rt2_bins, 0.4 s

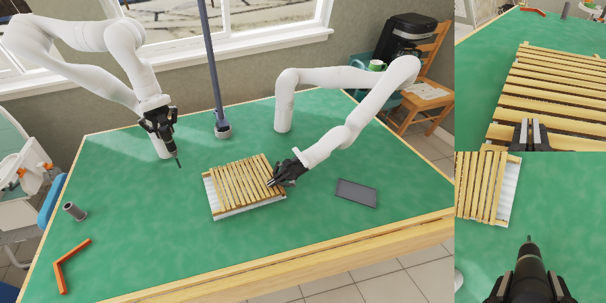R 302 -240 333, -1 0 -100, 31 -95 0, 36. L 444 126 69, 7 -86 -50, -97 -17 15, 3. Camera 908 -95 795, -69 8 -72, 21 97 -10

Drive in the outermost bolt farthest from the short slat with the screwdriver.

0 120 196 125 128 128 194 175 128 128 128 128 128 128 234
